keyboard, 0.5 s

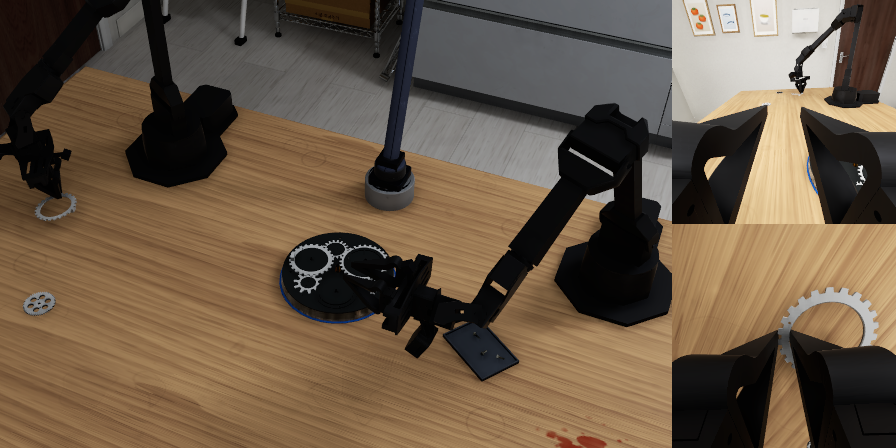R -577 1193 1386, 13 99 0, 16 -2 -99, 10. L 14 1027 991, -91 -1 41, 41 10 91, 30. Camera 1231, -1 68 73, 100 1 0

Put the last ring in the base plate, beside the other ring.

R> a1 r8 s1 x4
